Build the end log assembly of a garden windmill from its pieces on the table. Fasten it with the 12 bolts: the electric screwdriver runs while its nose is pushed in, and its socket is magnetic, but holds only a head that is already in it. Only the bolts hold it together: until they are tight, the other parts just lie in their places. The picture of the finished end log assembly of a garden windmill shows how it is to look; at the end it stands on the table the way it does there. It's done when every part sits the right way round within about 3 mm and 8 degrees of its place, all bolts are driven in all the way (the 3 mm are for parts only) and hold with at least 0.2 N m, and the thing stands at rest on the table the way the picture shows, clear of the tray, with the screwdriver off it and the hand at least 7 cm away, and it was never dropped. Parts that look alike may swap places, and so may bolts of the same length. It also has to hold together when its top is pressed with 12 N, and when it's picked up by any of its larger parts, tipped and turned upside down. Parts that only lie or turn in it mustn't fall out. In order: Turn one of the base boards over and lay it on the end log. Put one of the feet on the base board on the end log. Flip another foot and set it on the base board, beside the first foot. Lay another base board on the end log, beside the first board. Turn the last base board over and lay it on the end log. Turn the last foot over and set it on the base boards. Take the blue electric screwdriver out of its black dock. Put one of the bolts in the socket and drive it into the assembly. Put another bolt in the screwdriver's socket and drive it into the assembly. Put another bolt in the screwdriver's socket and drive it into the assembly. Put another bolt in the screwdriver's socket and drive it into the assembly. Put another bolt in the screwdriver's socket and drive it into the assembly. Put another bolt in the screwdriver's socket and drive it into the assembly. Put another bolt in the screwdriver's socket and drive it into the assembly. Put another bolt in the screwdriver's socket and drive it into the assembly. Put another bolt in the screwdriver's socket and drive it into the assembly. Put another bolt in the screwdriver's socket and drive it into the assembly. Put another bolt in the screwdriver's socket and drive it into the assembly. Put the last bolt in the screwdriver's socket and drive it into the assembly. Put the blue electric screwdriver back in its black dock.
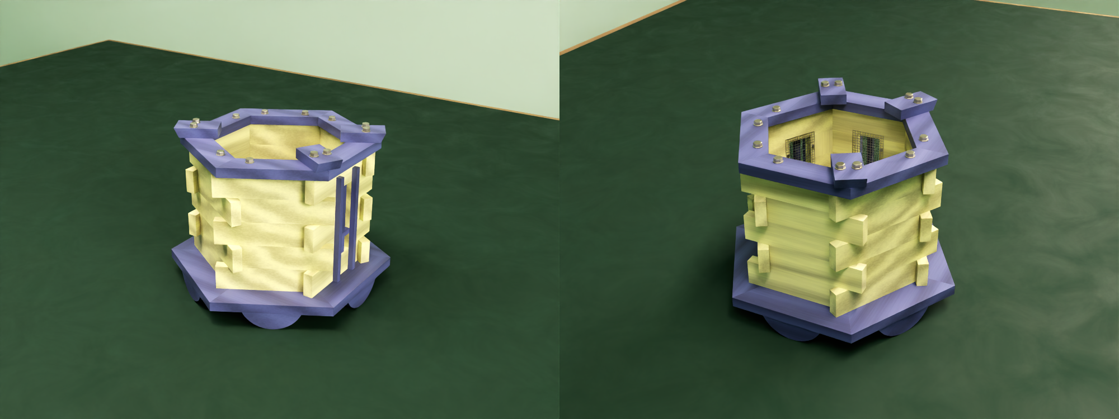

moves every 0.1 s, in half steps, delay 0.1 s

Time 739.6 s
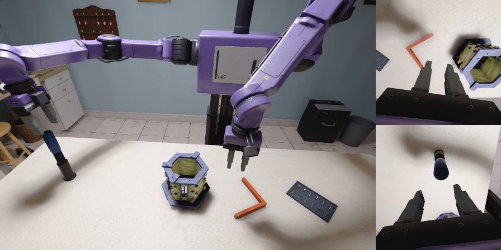C534 R380588379508600499509501600062e421536449 L539602349500600501404500527029e591497390

R472504512
R489502506501500508500
hold
hold
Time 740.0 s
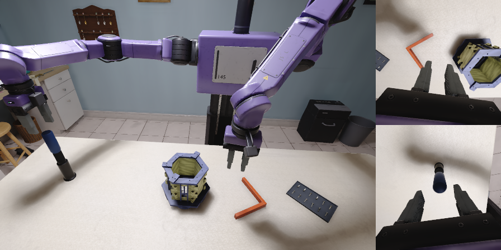C534 R375589381499600500509500600062e421536450 L539602349500600501404500527029e591497390

hold
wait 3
R500506500
R502516500
R502536502
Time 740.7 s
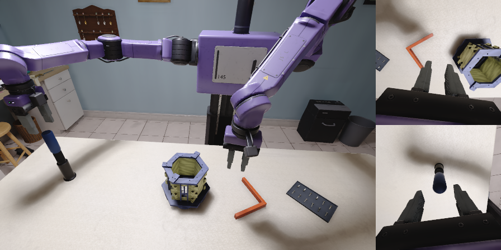C534 R375590381499600500508500600062e421536450 L539602349500600501404500527029e591497390

R504556503
R503574505
R504584503
R501586504e500524498
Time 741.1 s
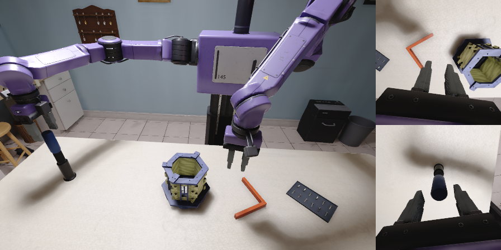C534 R375599381499600500508500600062e421538451 L539602349500600501404500527029e591497390

R499580504 Le500500500
R499566504e501520496
R500546502 Le498496498
R500530502e500514498
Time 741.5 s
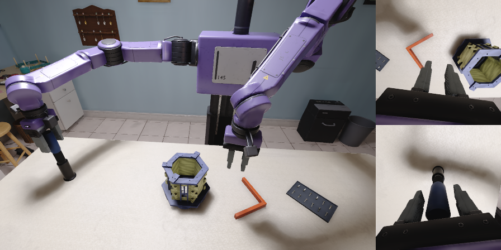C534 R375612382499600500508500600062e421541450 L539602349500600501404500527029e591497390

R500514500 Le498494498
R500508500e500508498
Le496494497
Re500508500
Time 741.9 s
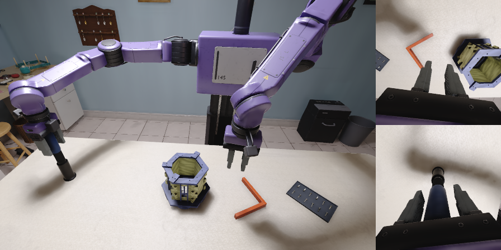C534 R375615382499600500509500600062e421541449 L539601349500600501404500527029e591497390

R500498500500500500460 Le498496498
R500500500500500500460e500508502
R500498500500500500460 Le498494498
R500500500500500500490e500508502
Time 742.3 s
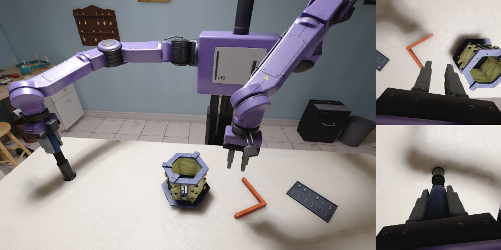C534 R375615381499600500508500600035e421541449 L539602349500600501404500527029e591497390

R500498502500500500490 Le496494497
R500498500500500500490e500506502
hold
hold
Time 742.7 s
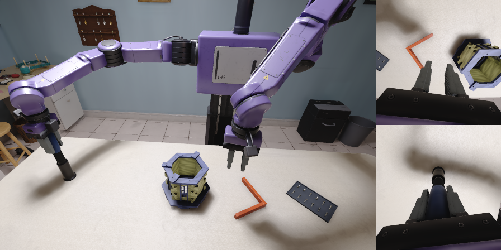C534 R375615381499600499508501600035e421542449 L539601349500600501404500527029e591497390

hold
hold
hold
hold
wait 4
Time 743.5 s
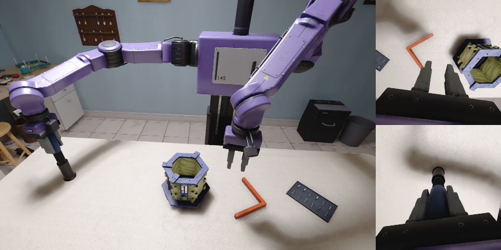C534 R375615381499600500509500600035e421542449 L539602349500600501404500527029e591498390

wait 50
R502496502 L504502501
R500492502 L514506504500502500500
R500484502 L529514506500506498500
R500472500 L551526510502510498500
R502460498 L573538513502514498500
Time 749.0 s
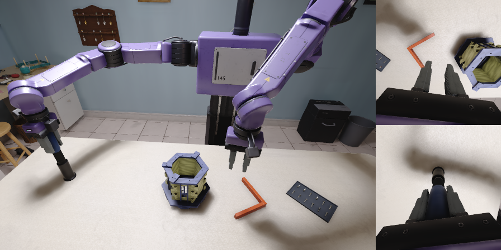C534 R375614382499600500508500600035e421542450 L541603349501600501404500529029e592497390

R507444497 L590548520504518499500
R507432497 L602552524503520496500
R504422499 L606554524505522497500
R502416502 L610554525503522496500
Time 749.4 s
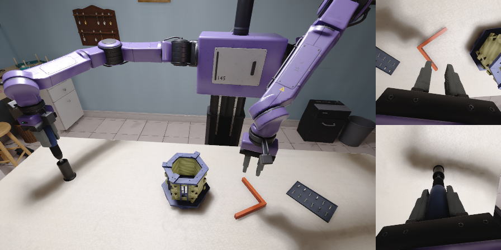C534 R375605381499600500508500600035e421541451 L555611352502600503408501538029e599497388

R502410502 L608554522505520497500
R500410500 L608554522505520497480
R502414498 L604556522505520497500
R500428498 L606558522505522497500e537516483
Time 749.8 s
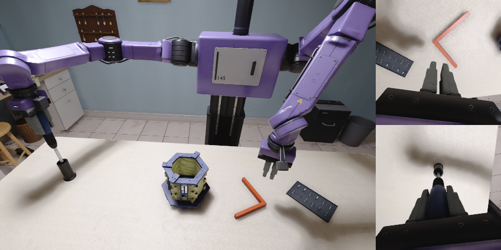C534 R375591381499600500509500600035e421538452 L573620356504600505413501549009e607498386

R500446500 L606560522505522497500
R500464500 L608560522505522497500
R500480500 L606558522504520499500e560532481
L604558522504520499500e574540479
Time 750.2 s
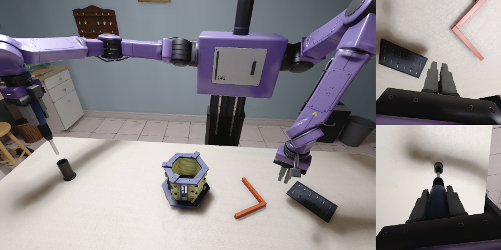C534 R375583381499600500508500600035e421535451 L590630360506600507420501560009e614501383

L604560524504520499500e576544481
L602560524505520497500e565544484
L597556527505520497500e564542490
L589550526503518496500
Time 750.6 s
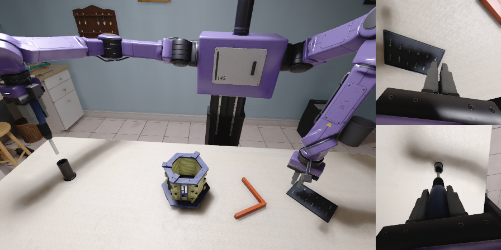C534 R375582381499600500508500600035e421535450 L607640363508599509427500569009e626508379

L576540522502516498500
L560532515502512498500
L541520508502508500500
L528514504
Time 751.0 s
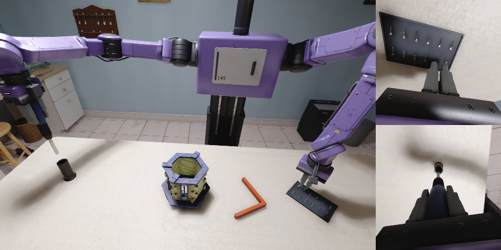C534 R375582381499600500508500600035e421535450 L619646367510599510433499575009e634513379

L514506502500502500500
hold
hold
hold
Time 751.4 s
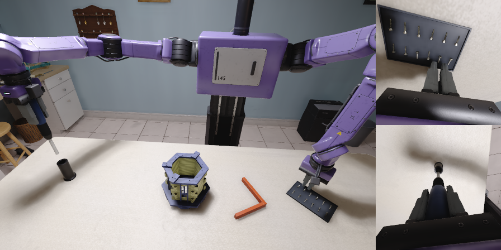C534 R375582381499600500508500600035e421535450 L622648367510599510435499576009e635514379

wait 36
L500502500500502500500
L500508498500506500500
L500514498500508500500
L500518498500508500500
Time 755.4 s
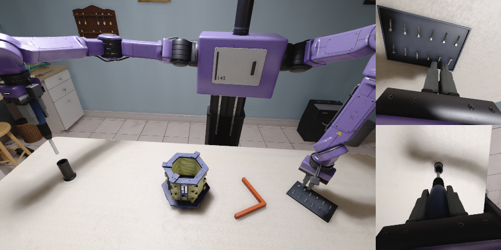C534 R375582381499600500508500600035e421535450 L621648367510599510435499576009e635515378

L500520500500506500500
L500518500500504500500
L500514500
hold
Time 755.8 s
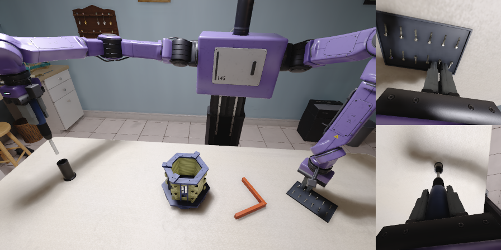C534 R375582381499600500508500600035e421535450 L621651367511599509438499579009e634517377

hold
hold
hold
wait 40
R503494496 L500504500500500500497
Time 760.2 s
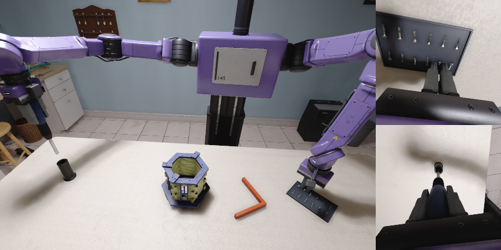C534 R375582381499600500508500600035e421535450 L621652367511599509439499579009e633518376

R508490489
R517484478
R534474463 L502504500500500502497
R552462451
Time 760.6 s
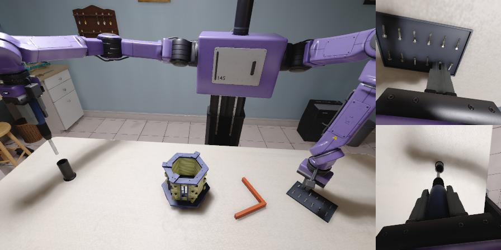C534 R376581379499600500509500600035e421535449 L621652367511599510439499579002e633518376

R571454446
R586452450 L502504500500500500505
R601454459
R612460468 L502500498
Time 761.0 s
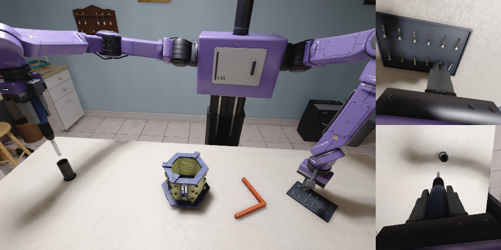C534 R388575371499600500509500600035e422532446 L621652367511599510439499579002e633518376

R621468476 L502494498
R624474482 L500486500499496504500
R625478489 L491476503497488506500
R624480499 L481472507496472512500
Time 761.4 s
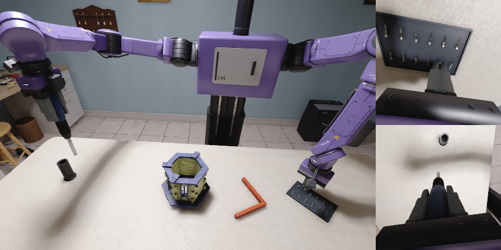C534 R407570367498600500508500600035e422531447 L621651366510599509438499578002e634517377

R626484507 L466474509495452517500
R628486511 L456478511496434524500
R629486514 L450482513500422528500
R629488518 L446486512501418531500
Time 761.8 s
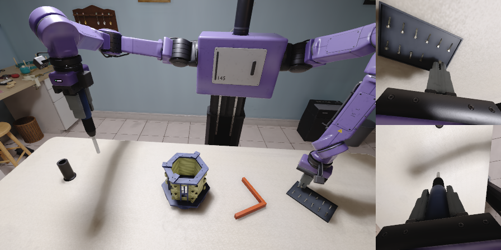C534 R428567368499600500509500600035e422531449 L616646368498600508419494559002e637513380

R628492522 L445486514505414531500
R630496526 L443486514509414532500
R632500526e503500480 L443484516515414533500
R630502526 L441484513520416531500
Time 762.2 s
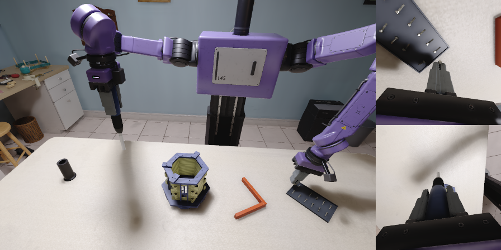C534 R449567371498600500509500600035e422530448 L607644370477597505404477514002e643513382

R627502527 L443484514523418532500
R621504529 L443484514526420530500
R619506530 L443484514530422531500
R619508532 L444484512534422531500
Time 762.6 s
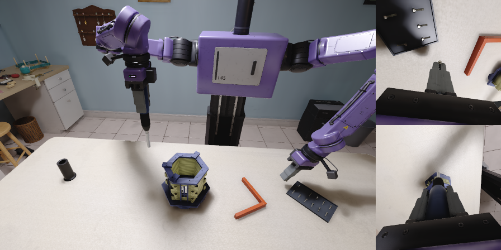C534 R469567375498600500509500600035e423529444 L597642373459591502414462465002e653517386

R622508533 L446482512538424530500
R624506533 L448482512540426530500
R624504533 L450482513544428529500
R616504534 L448482510546430529500
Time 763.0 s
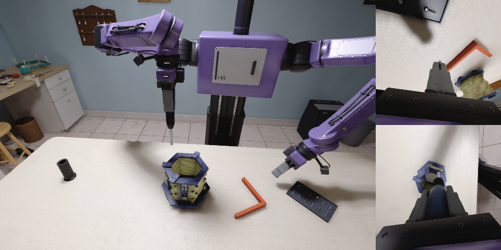C534 R489569381498600500509500600035e426527436 L588639375443582499446462425002e662524390

R608506535 L448482510550432530500
R598506531 L446482510552434530500
R589508530 L448482510554436530500
R581508526 L448480512556438529500
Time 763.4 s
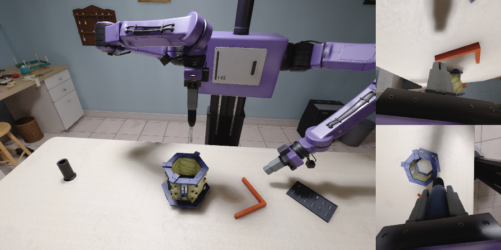C534 R507570386498600500508500600035e432524425 L579636376431572497485481403002e668532394

R573510525 L448482512559442527500
R565508522 L447482514561444527500
R550506518 L445484514563446528500
R535502511 L447482514565448528500
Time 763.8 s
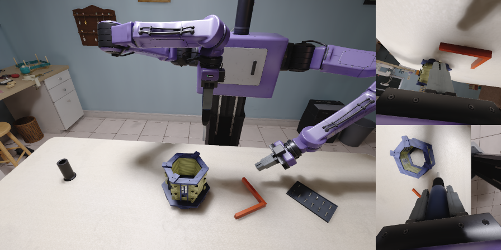C534 R519572390498600500509500600035e438523416 L570633378422562494519515403002e671541397

R517500507 L447480514566450528500
L447478514569452527500
L447480516569454527500
L449482515571456525500
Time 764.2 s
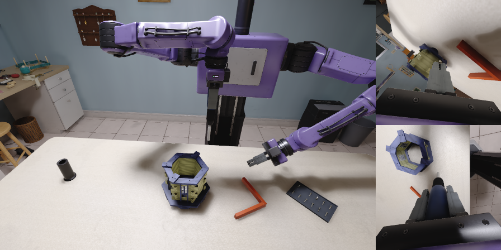C534 R522572392499600500508500600035e441522413 L562630380415552493540554426002e673551399

L451484515571460525500
L451482515573462525500
L449482515573464525500
L449482515575464524500
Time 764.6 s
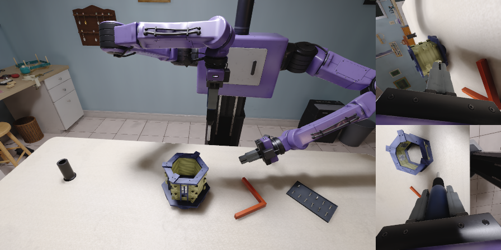C534 R522572392499600500508500600035e441523413 L554627382410543492543583465002e672559401

L449482515575466524500
L449482515576468522500
L449482517576470522500
L451482515578470522500
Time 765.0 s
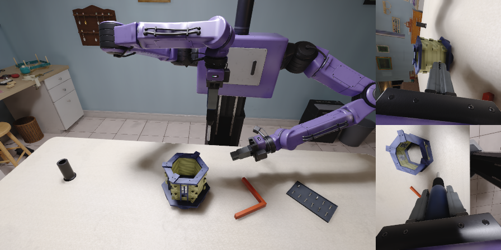C534 R522572392499600500508500600035e441523413 L545625384407535491534593512002e670568403

L453484515578472520500
L455484513580474520500
L454484511578476520500
L453484513580476520500
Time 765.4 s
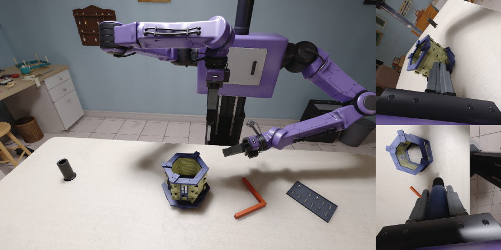C534 R522572392499600500508500600035e441523413 L537622386405528490518581556002e667577405

L452484513580478518500
L453486515580480516500e470564536
L453486515578482516500
L453486515577482516500
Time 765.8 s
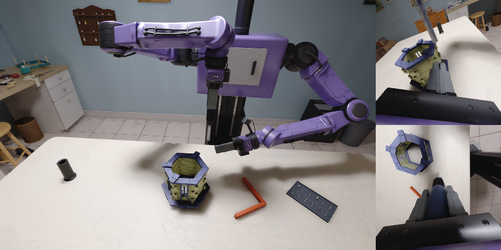C534 R522572391499600500508500600035e441523413 L529620388403523490502548588002e662586408

L458484512571484513500
L464486509561486511500
L475490506543490507500
L485494506528494504500
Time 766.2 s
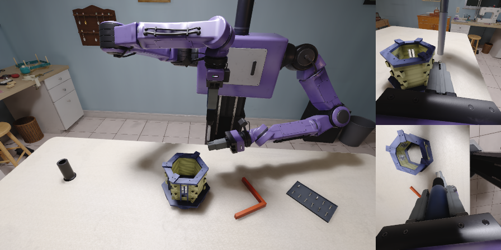C534 R522572392499600500508500600035e441523413 L522618390402519490491509599002e656597417

L493496503514496502500
hold
hold
hold
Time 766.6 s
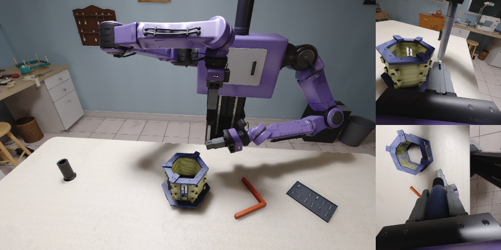C534 R522572391499600500508500600035e441523413 L521617391402519489489500599002e654600420

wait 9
R500500502
R495504503
R491510503
R491514503
R493516503
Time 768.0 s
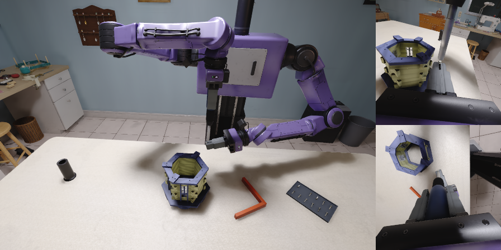C534 R521573392499600500509500600035e440523414 L521617391402519489489500599002e654600420

R499516504 L500498500
R501516504
R502516502
R502518502 L495492503499502506500
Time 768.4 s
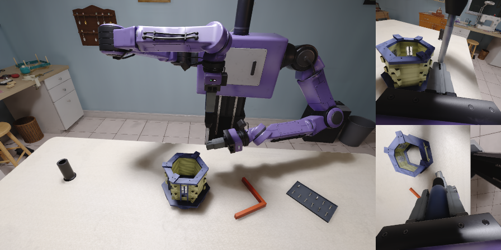C534 R520576392499600500509500600035e440524414 L521618391402519489489500599002e654600421

R502514502502500500500 L491490505498502514500e504472444
L489490504497500520500
R502506500 L490490502498500526500e494424368
R502504500 L498496498499498522500e484416366
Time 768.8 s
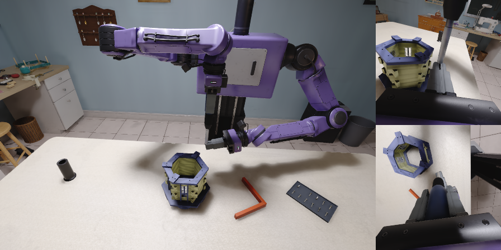C534 R520577392497600500509500600035e440524413 L520618391402515490490500599002e654597415

R502500500 L503500494498500514505
R498498500
hold
hold
